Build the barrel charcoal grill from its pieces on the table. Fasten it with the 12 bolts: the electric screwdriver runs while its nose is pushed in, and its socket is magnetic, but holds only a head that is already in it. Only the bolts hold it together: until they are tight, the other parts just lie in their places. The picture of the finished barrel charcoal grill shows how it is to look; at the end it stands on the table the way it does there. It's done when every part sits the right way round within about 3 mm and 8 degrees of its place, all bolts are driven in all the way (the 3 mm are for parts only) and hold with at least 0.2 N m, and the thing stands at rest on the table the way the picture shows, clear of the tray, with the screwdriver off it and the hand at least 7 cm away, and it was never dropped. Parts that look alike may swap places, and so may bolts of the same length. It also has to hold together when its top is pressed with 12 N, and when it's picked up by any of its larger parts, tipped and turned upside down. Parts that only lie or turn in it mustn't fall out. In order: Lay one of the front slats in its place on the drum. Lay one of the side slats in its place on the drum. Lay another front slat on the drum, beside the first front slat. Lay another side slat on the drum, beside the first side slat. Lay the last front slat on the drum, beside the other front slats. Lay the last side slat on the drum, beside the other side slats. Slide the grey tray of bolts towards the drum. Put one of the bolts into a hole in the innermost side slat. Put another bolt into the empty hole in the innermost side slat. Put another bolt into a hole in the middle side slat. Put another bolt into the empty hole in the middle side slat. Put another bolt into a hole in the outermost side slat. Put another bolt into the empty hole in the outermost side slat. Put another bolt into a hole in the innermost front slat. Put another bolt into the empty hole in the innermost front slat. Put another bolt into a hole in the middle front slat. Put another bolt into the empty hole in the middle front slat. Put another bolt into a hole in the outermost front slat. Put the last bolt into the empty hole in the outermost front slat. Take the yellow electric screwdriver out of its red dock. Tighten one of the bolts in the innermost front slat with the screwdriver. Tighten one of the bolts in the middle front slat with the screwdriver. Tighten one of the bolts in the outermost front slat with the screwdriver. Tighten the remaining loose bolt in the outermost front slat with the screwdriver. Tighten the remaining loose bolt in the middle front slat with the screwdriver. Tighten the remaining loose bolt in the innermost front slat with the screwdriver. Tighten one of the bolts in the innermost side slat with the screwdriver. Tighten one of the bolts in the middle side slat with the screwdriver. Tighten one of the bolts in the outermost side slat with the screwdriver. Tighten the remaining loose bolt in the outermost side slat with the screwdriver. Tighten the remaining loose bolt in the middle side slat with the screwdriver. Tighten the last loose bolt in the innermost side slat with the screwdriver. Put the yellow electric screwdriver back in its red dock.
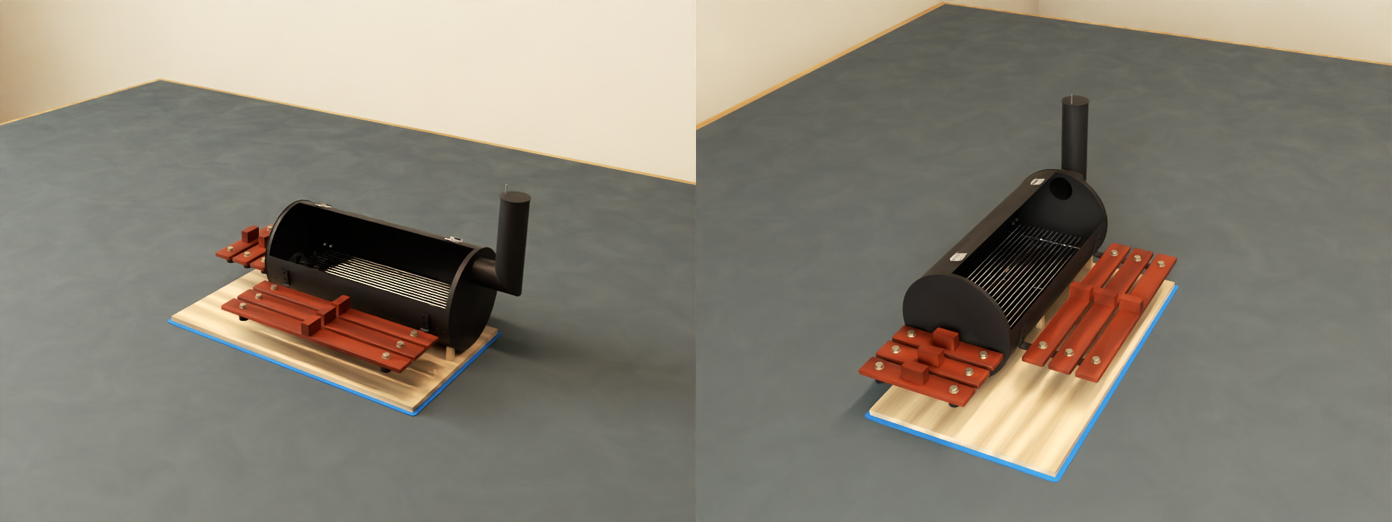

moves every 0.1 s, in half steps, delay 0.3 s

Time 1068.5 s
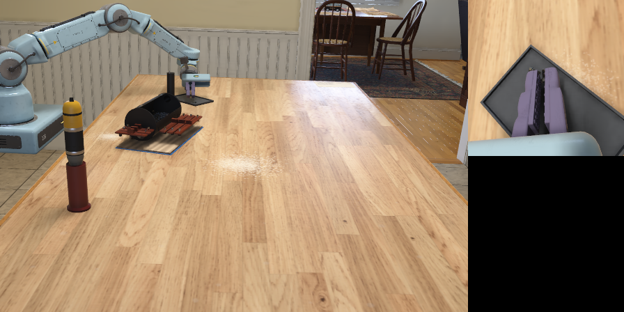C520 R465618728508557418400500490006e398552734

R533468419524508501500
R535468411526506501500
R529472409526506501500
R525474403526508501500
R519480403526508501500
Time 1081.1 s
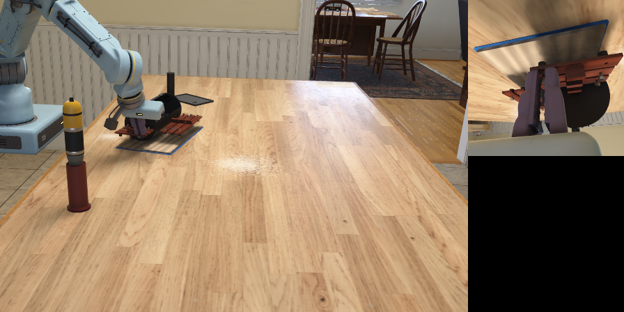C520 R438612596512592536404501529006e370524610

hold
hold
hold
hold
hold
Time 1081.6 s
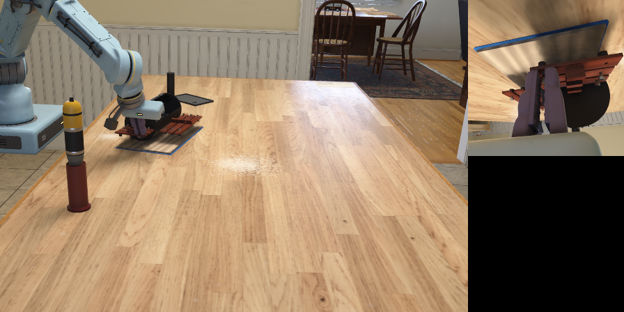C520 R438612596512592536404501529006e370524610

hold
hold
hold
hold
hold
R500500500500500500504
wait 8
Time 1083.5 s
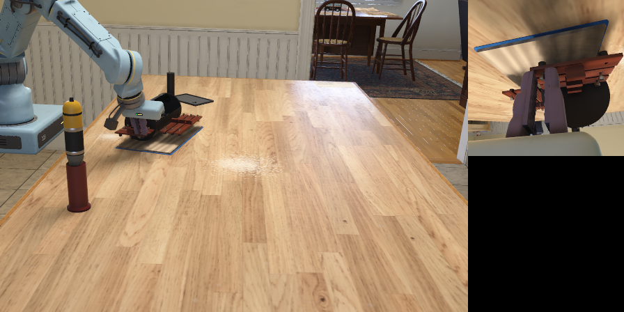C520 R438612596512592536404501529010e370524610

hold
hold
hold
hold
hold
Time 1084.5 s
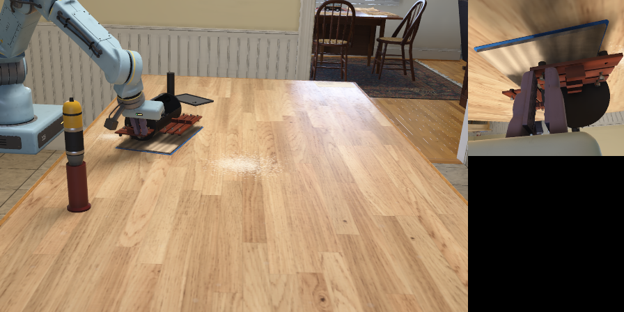C520 R438612596512592536404501529010e370524610

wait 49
R500490500
R498474500
R502468504500502500500
R506474510498506500500
R517472523498512500500
R529462539496520502500
R540456557494526504500
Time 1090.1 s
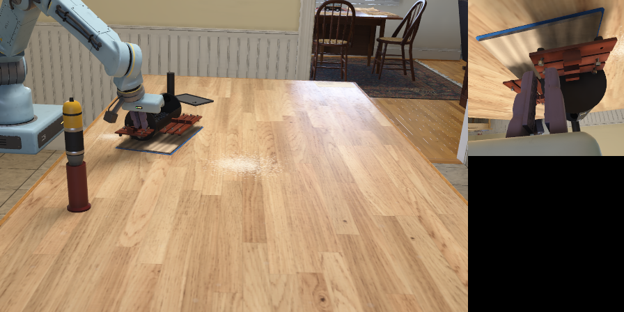C520 R439606597513593535405502531010e369521612

R542458569494530504500
R545460579492532504500
R547464586492534504500
R545474589494534504500
R541482589494534504500
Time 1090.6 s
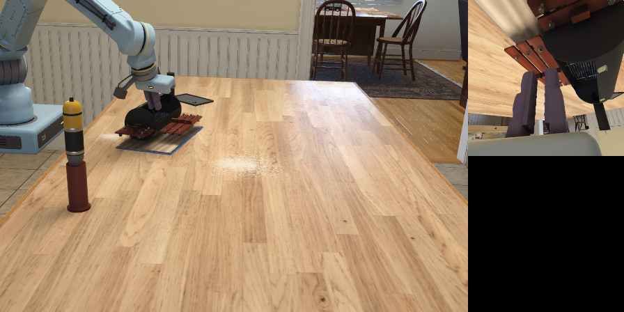C520 R448597610517594528414501551010e371513623

R539488593494532506500
R537490597494532506500
R533494597494534506500
R529496599496534506500
R527502599496534506500
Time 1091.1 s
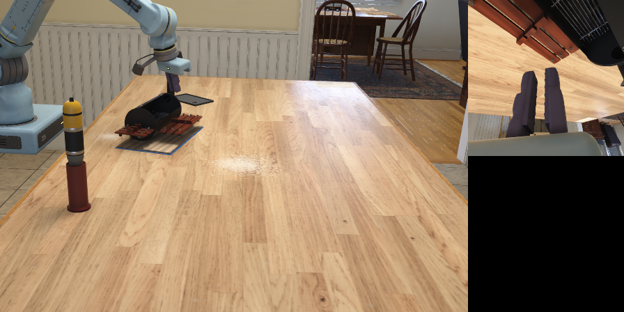C520 R460591638520597515436501577010e379506647

R525508599496534506500
R526510603496534508500
R524512603498534508500
R518516603498532508500
R512518604498532508500
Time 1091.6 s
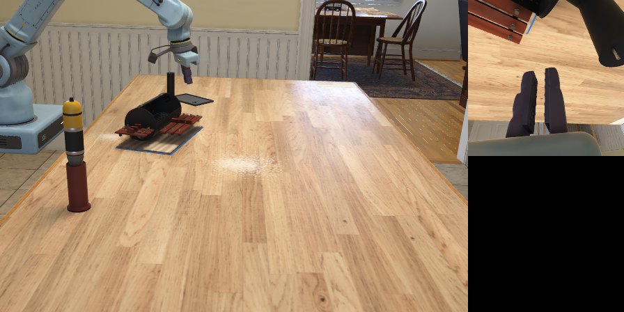C520 R468591666517598506464501593010e386507667

R509522602498532508500
R505528600500534508500
R503534598500534508500
R503538594500532508500
R501544594500532508500
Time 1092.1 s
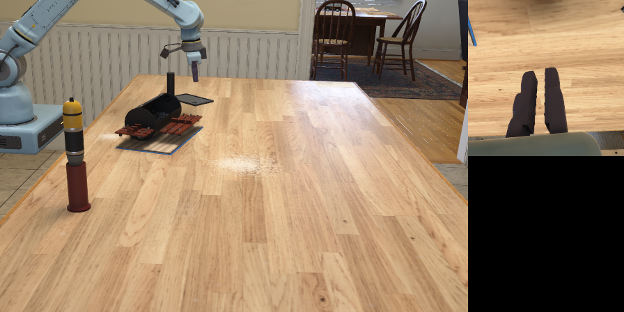C520 R471597694510600500495500600010e392513686

R497550590502534508500
R495550580502532506500
R494548568502528506500
R496540552502520504500
R497528534502512502500
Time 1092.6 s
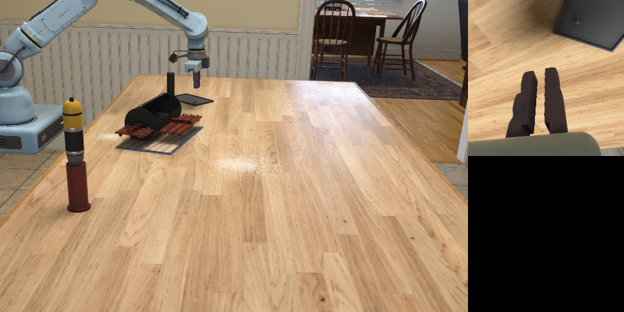C520 R471608717503600499524500597010e397521700

R499516516500506502500
R500506506500502500500
hold
hold
hold
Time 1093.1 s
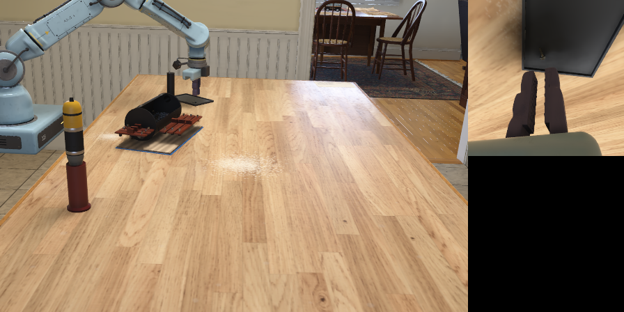C520 R470616727500600500537500593010e400529708

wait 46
R498510502
R496530502500498500500
R496538502
R498524500
hold
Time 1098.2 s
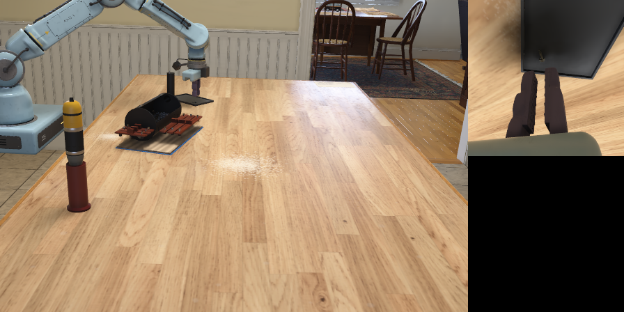C520 R470618727500600500537500593010e400529708

hold
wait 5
R500506500
R500512500
R500510500
hold
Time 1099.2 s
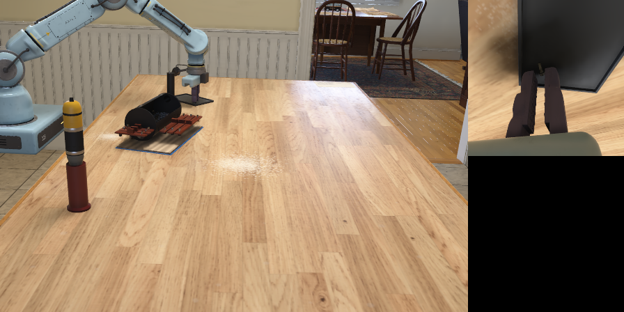C520 R470622727500600500536500593010e401531709

hold
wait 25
R500500500500500500496
hold
hold
hold
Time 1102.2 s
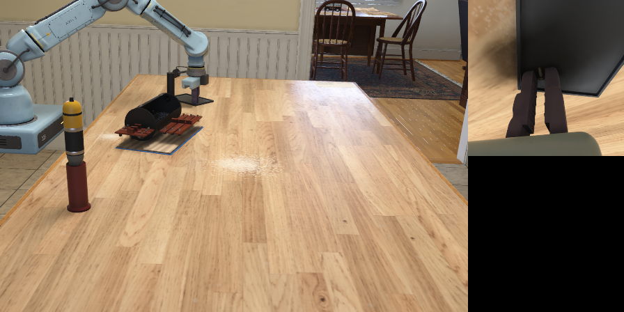C520 R470624727500600500536500593010e402532709

R500500500500500500497
hold
hold
hold
hold
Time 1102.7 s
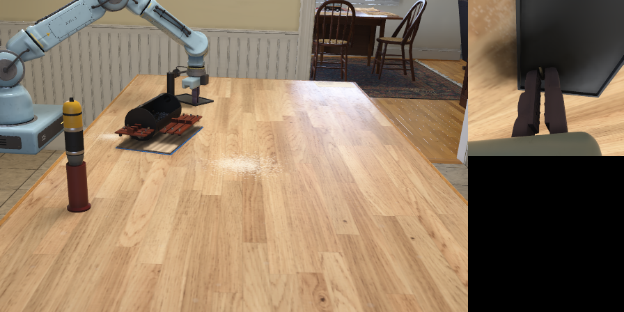C520 R470624727500600500536500593006e402532709

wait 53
R500498500
R500490500
R498484502
R492486506500506500500
R484492515500514500500
R475496525500526500500
R465498533500536500500
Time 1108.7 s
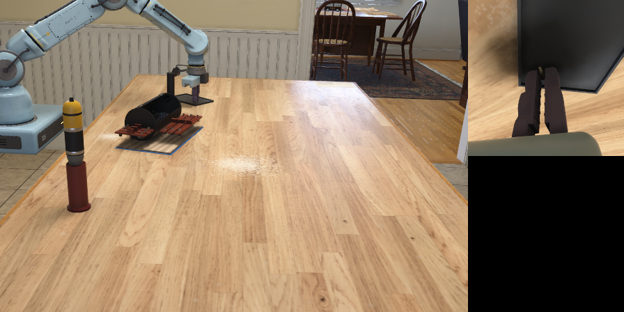C520 R470622728500600500536500593006e401531709

R463500535500538500500
R469504531500532500500
R481510519500520502500
R490510510500510502500
R496510502
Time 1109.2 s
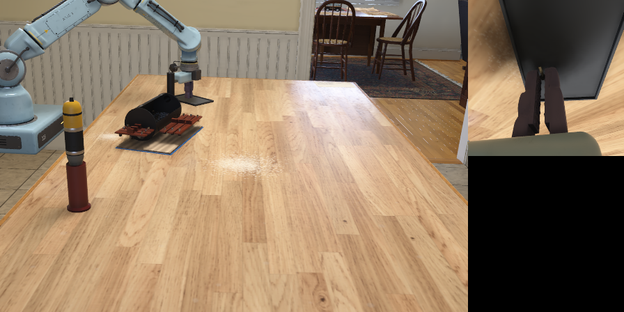C520 R462621734501600500559500581006e395527715

R498508500
hold
R500502500
R500502500
hold
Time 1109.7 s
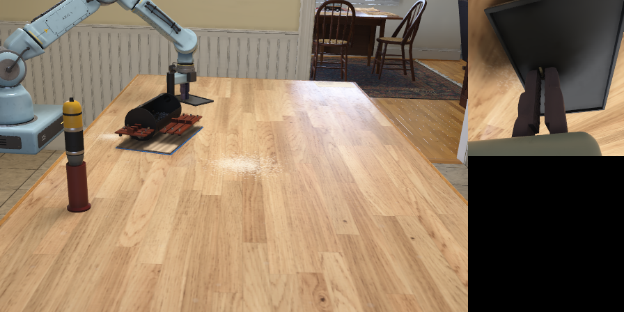C520 R459623737500600500567500574006e394527718

hold
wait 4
R500500500500500500504
hold
hold
hold
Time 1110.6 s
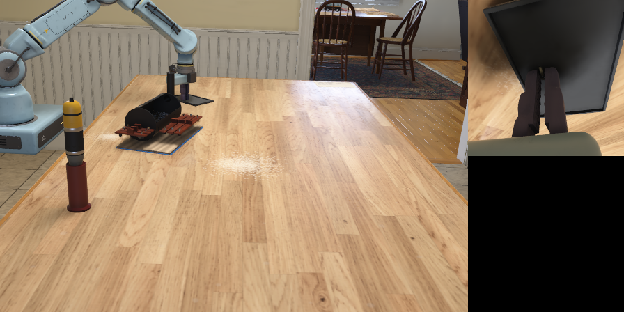C520 R459623737500600500567500574006e394528718

hold
hold
hold
hold
hold
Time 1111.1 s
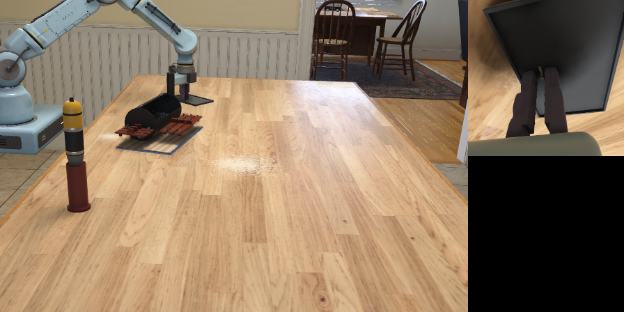C520 R459624737500600500567500574010e394528718

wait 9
R500496500
R502486500
R502482500502500500500
R502488500506500506500
R502492500512500514500
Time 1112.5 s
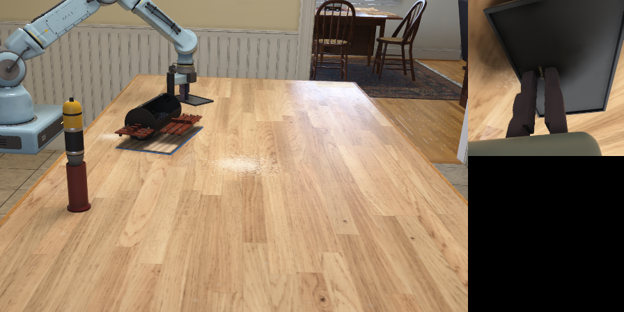C520 R459623737500600500567500574010e394527717

R504492498519500521500
R504490496525500529500
R508490494531500535500
R510490492535500537500
R512488490535498539500
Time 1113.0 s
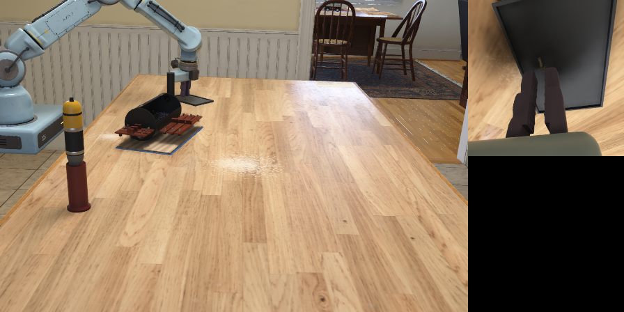C520 R460620737490599509567500574010e398528712

R512490492535498541500
R512492490535500541500
R512494488535500537500
R510496490531500533500
R508498494525500527500
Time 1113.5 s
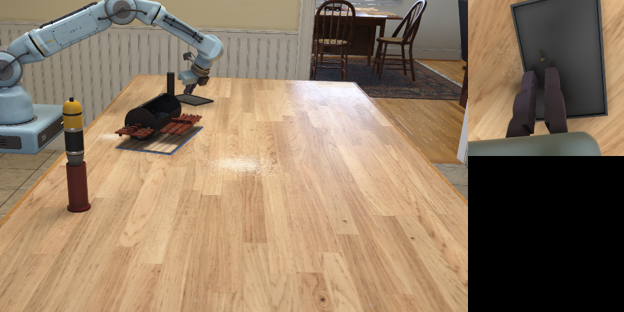C520 R463616735458583537566500575010e412542697

R504500496517500519500
R502502498510500512500
hold
hold
hold
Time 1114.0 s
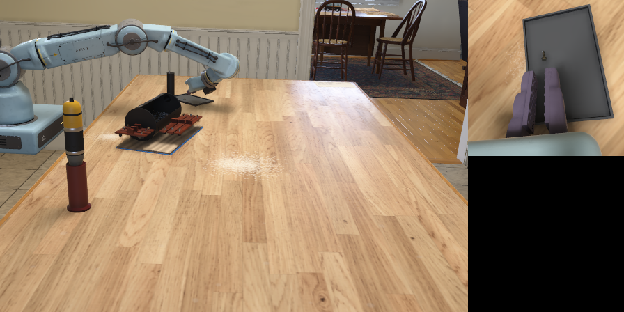C520 R465615732438557555566500575010e420562688

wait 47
R496502502
R488512512500496500500
R477526523500494500500e495494524
R469534527500494500500
R473526521
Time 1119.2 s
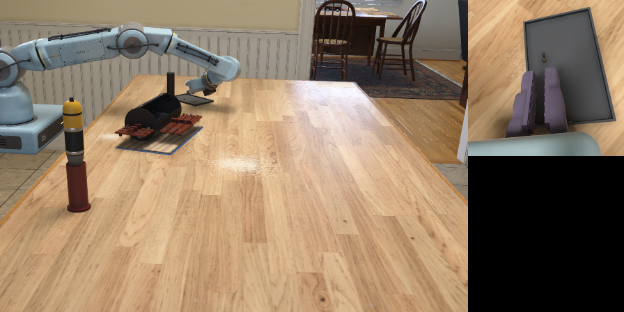C520 R465616733437554556566500575010e421564688

R486514510
Re498498512
hold
hold
hold
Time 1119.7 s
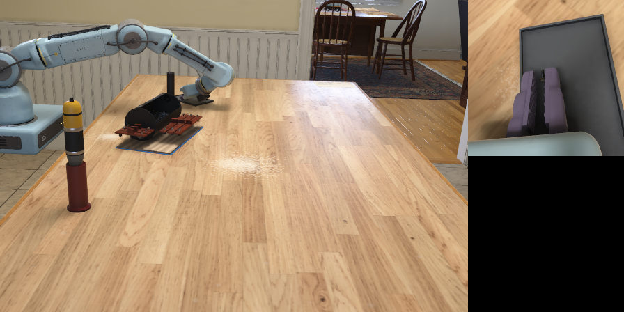C520 R459622738435554554564499577010e419562692

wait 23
R498500500500500500497
hold
R500500500
R502500500500500500497
R500500500
hold
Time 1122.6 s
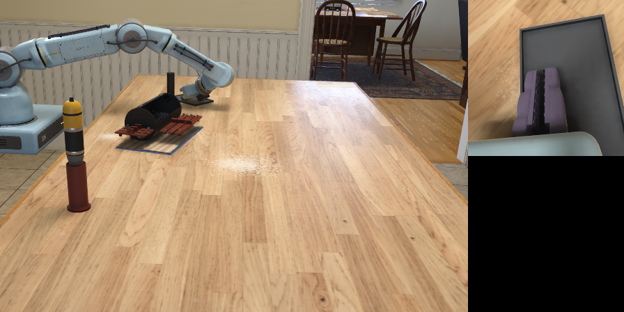C520 R459622738435554553563500577007e419561693

hold
hold
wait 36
R500492500
R498482500
R492480494498494498500
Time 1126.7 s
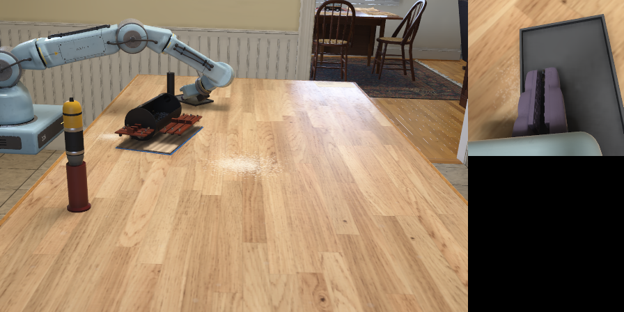C520 R459622738435554553563500577006e419561693

R484482487494488494500
R469482475490478486500
R453476462487466478500
R442474446487456474500
R436476432485450468500
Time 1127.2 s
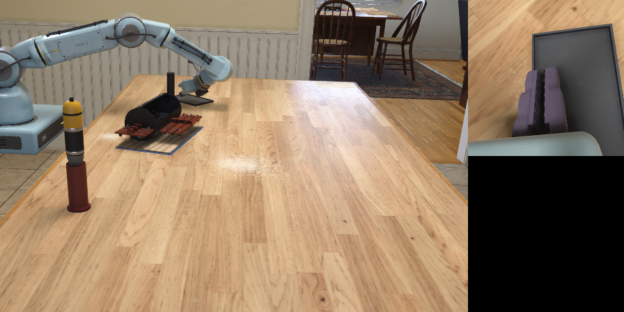C520 R456618736434558547558500581006e418557694

R433478422487448464500
R437482420491448464500
R441484416495446464500
R445482418497446464500
R449484412501446462500
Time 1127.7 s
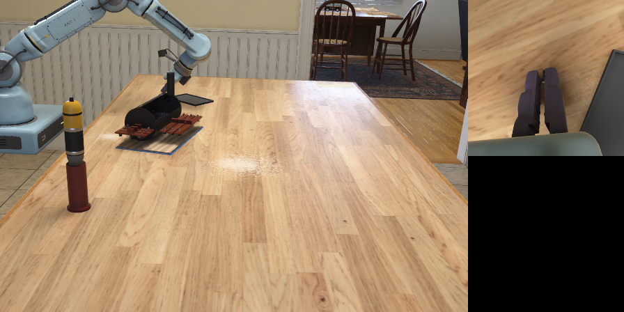C520 R438612717444582509514499599006e401524694

R453486410505448464500
R457488405509448464500
R465488409513448466500
R469488409515448467500
R469488409517450469500
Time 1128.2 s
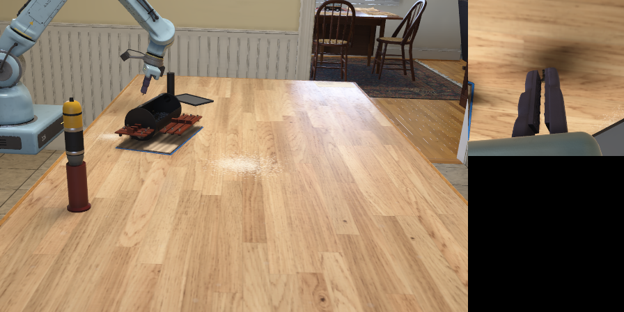C520 R425608695472596492469500595006e383505688

R473490421519456475500
R482492435517464481500
R488494440515466483500
R488494440518468485500e472494451
R490494442518470487500
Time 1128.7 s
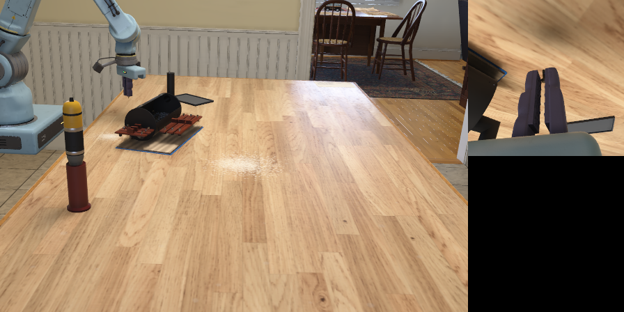C520 R417605672502600502430500572006e364493671

R492494444518470487500
R494494436518470489500
R495494422520470491500
R499496412520470491500
R501496402516478493500
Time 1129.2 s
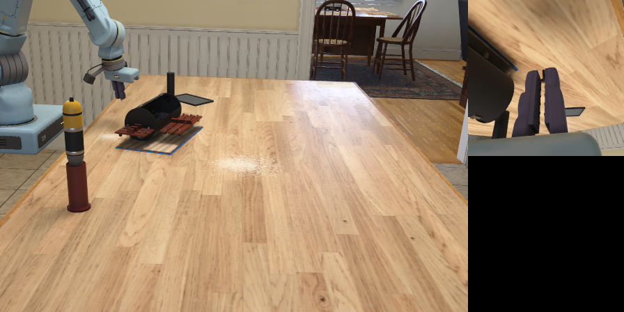C520 R414604656512597520412501548006e357492656

R507496400510486496500
R512500396504492498500
R516506393502496500500
R521510399
R525514407
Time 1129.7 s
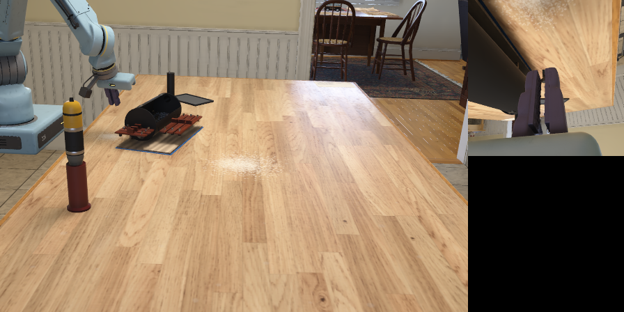C520 R415602627512593535404501529006e355499633

R527516419
R524516435
R516516455
R509514476
R504506492
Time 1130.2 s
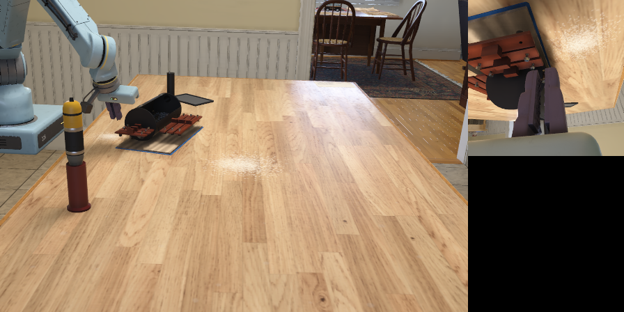C520 R421605605511593536404501528006e359508621

hold
hold
R500500500
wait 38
R500502500
R500510500
R500518502
R500516502e510504502
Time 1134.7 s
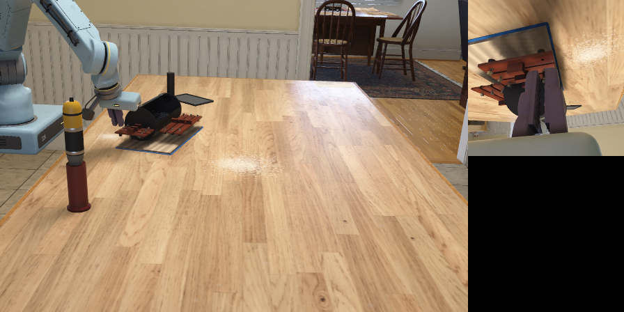C520 R423608600511593536404501528006e361512617

hold
R502500500
hold
R500500500
hold
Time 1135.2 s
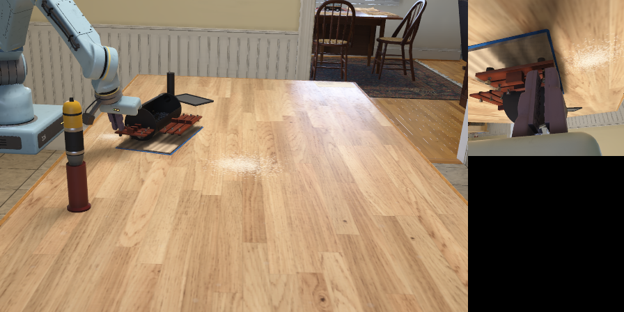C520 R423611600511593536404501529006e363513617

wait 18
R500504500
R500508500498500500500
R500508500
R500506500498500500500
hold
hold
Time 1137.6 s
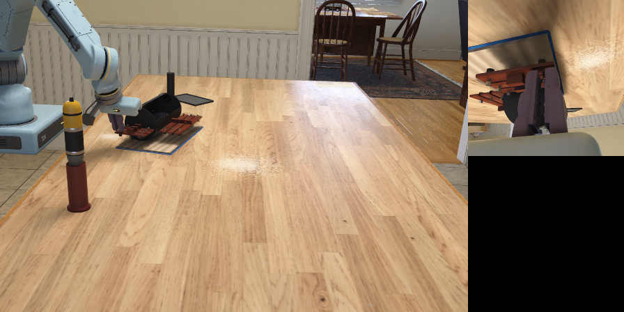C520 R423611600511593535404501529006e363513617

hold
hold
hold
hold
hold
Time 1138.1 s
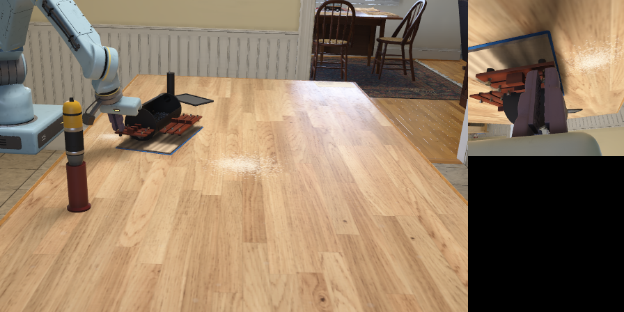C520 R423611600512593535404501528006e363513617

hold
hold
hold
hold
hold
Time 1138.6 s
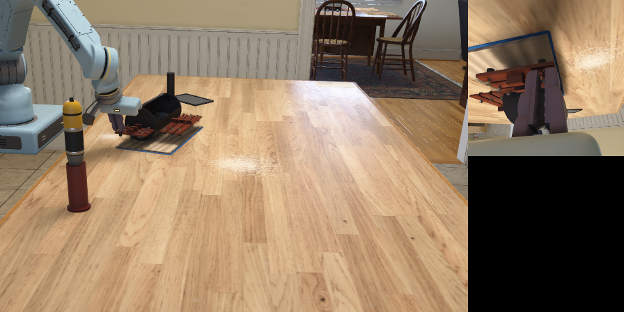C520 R423611600512593535404501528006e363513617

hold
hold
hold
hold
hold
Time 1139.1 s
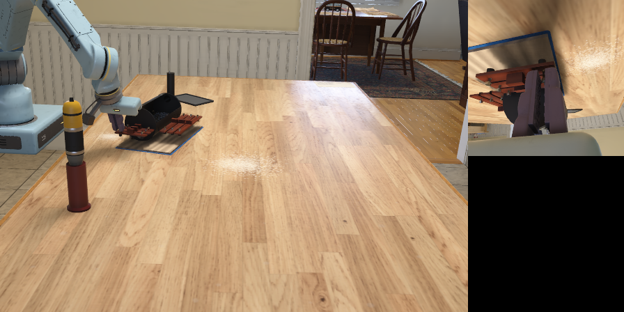C520 R423611600512593535404501528006e363513617

hold
hold
hold
hold
hold
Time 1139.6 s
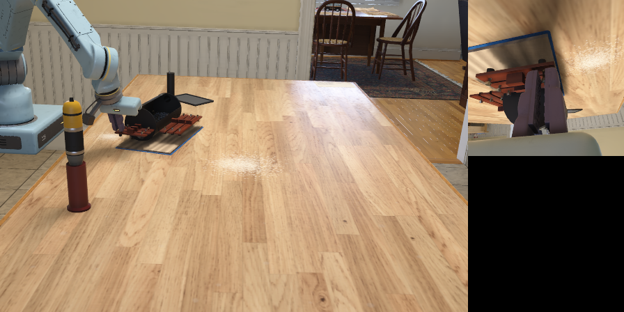C520 R423611600512593535404501528006e363513617

hold
R500500500
R500494500
R500490500
hold
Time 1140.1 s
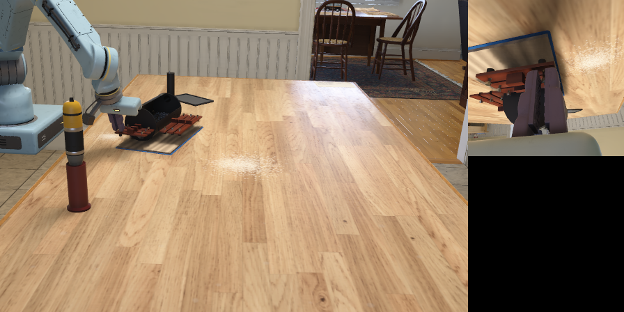C520 R423611600512593535404501528006e363513617

hold
hold
hold
hold
hold
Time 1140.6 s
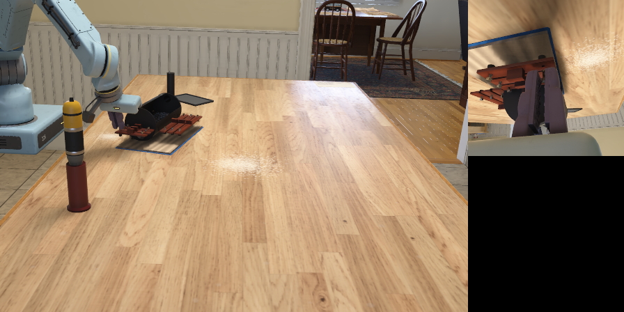C520 R423610600511593534404501528006e363513617

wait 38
R500502500
R500504502502500500500
R500504502
hold
hold
hold
hold
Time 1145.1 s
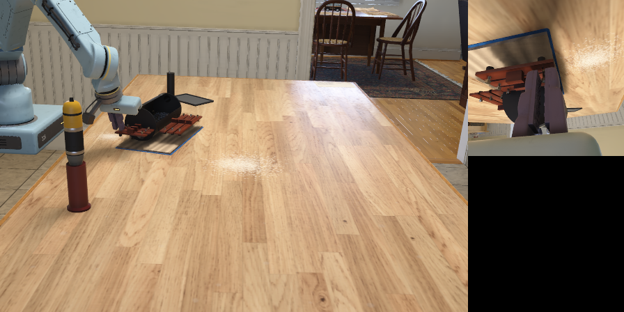C520 R423611600511593535404501529006e363513617

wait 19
R500502500
R500506500
R500508500498500498500
R500506500e504498506
hold
hold
hold
hold
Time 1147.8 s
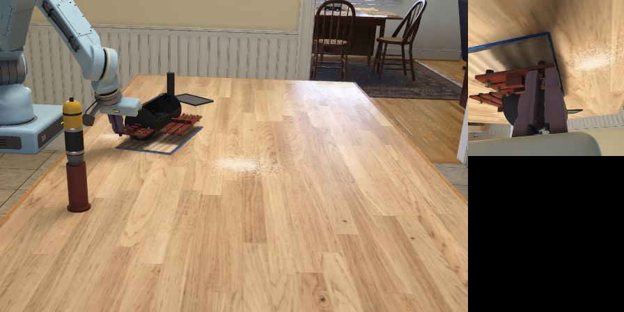C520 R423612600512593534404502529006e363513617

hold
hold
hold
hold
hold
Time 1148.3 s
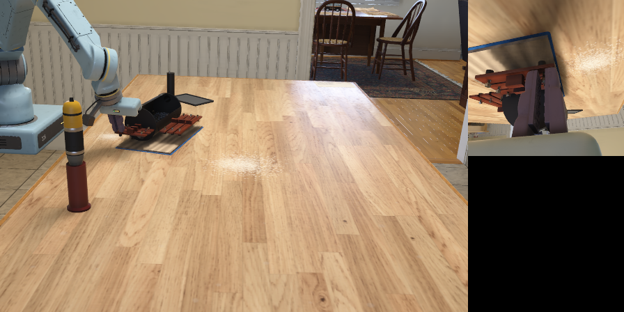C520 R423612600512593534404502528006e364513617

hold
hold
hold
hold
hold
